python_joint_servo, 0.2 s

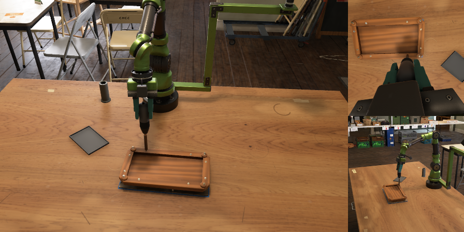R joints 10 0 5 114 -13 61 -29, 373 -19 213, 24 3 -97, 11 -99 0, 34. Camera 1166 121 830, -79 -4 -61, -6 100 1
arm.servo_j([0.170, 0.000, 0.093, 1.993, -0.230, 1.064, -0.499])
arm.gripper.move(0.034)

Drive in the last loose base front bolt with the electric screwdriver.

arm.servo_j([0.169, 0.001, 0.093, 2.005, -0.231, 1.054, -0.493])
arm.gripper.move(0.025)
